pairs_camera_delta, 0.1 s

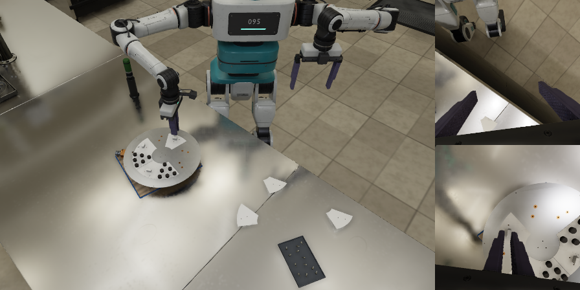R -173 -61 1276, -1 65 76, -22 74 -63, 14. L 353 -228 1186, -2 65 76, 100 -2 5, 128. Base. Camera 1025, 1 -65 -76

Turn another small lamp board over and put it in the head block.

R: position x=+18 y=-24 z=-8 rotation rx=+0.2 ry=-0.1 rz=+0.0 | L: position x=+0 y=+0 z=+0 | base forward=+0 left=+0 turn_left=+0.0
